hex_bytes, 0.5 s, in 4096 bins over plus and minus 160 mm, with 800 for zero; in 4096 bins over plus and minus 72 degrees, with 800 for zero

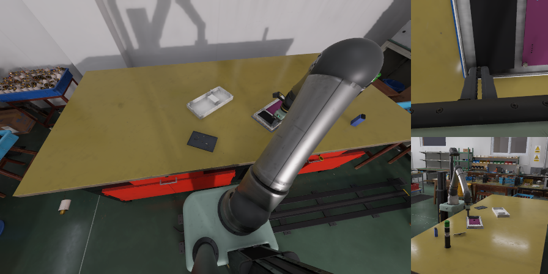R 394 608 495, -6 100 3, 80 3 61, 6. Base. Camera 643, 0 83 55, 100 0 0

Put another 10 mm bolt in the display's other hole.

7ED8037F27FB7FE801CF2800800800
